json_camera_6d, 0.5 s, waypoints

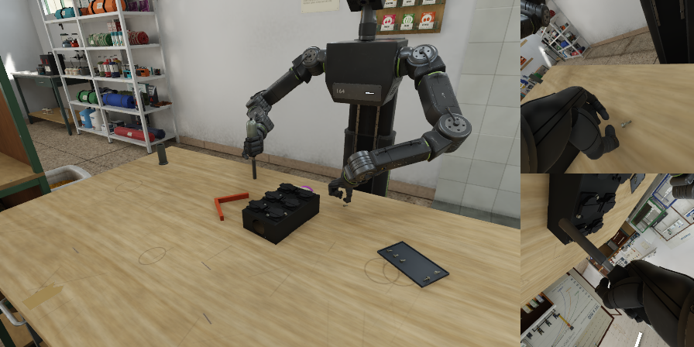R -64 -67 1003, -77 38 -52, 64 43 -63, 0, tips 30 53 86, 16 29 61, 5 26 63, -7 22 60, -18 23 59. L 285 95 1071, 10 89 45, 45 36 -82, 4, tips 15 -28 90, 15 -51 92, 5 -36 62, -8 -34 55, -18 -33 49. Base. Camera 577, -5 -91 -42
{"right": {"position": [-0.064, -0.067, 1.003], "rotation": [0.017, 0.816, 0.578, 0.644, 0.434, -0.631], "gripper": 0.000, "thumb": [0.030, 0.053, 0.086], "index": [0.016, 0.029, 0.061], "middle": [0.005, 0.026, 0.063], "ring": [-0.007, 0.022, 0.060], "little": [-0.018, 0.023, 0.059]}, "left": {"position": [0.285, 0.095, 1.071], "rotation": [0.887, -0.279, 0.367, 0.451, 0.361, -0.816], "gripper": 0.004, "thumb": [0.015, -0.028, 0.090], "index": [0.015, -0.051, 0.092], "middle": [0.005, -0.036, 0.062], "ring": [-0.008, -0.034, 0.055], "little": [-0.018, -0.033, 0.049]}, "base": [0.000, 0.000, 0.000]}

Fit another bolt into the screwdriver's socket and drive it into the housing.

{"right": {"position": [-0.063, -0.068, 1.003], "rotation": [0.020, 0.814, 0.581, 0.644, 0.434, -0.630], "gripper": 0.000, "thumb": [0.029, 0.055, 0.085], "index": [0.017, 0.037, 0.046], "middle": [0.004, 0.038, 0.047], "ring": [-0.009, 0.037, 0.044], "little": [-0.019, 0.034, 0.038]}, "left": {"position": [0.286, 0.098, 1.075], "rotation": [0.916, -0.263, 0.303, 0.386, 0.375, -0.843], "gripper": 0.004, "thumb": [0.014, -0.028, 0.091], "index": [0.015, -0.052, 0.092], "middle": [0.006, -0.036, 0.062], "ring": [-0.008, -0.034, 0.056], "little": [-0.018, -0.033, 0.049]}, "base": [0.000, 0.000, 0.000]}
